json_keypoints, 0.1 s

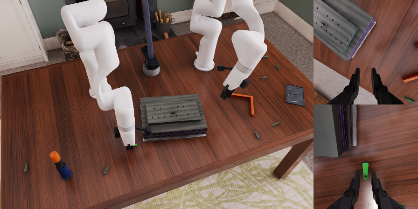R 465 -280 793, 0 0 -100, 98 -20 0, 26. L 459 216 948, 0 -31 -95, -34 89 -29, 26. Camera 1114 -388 1861, -60 23 -77, 35 94 1
{"right": {"points": [464.5, -279.3, 913.3, 442.0, -275.1, 793.2, 487.4, -284.2, 793.3]}, "left": {"points": [459.0, 253.3, 1062.1, 451.1, 236.2, 941.4, 466.8, 195.3, 954.9]}}

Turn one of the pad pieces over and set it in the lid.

{"right": {"points": [464.3, -279.3, 907.3, 441.9, -275.1, 787.2, 487.4, -284.3, 787.3]}, "left": {"points": [459.0, 253.4, 1062.1, 451.1, 236.3, 941.4, 466.8, 195.3, 954.9]}}
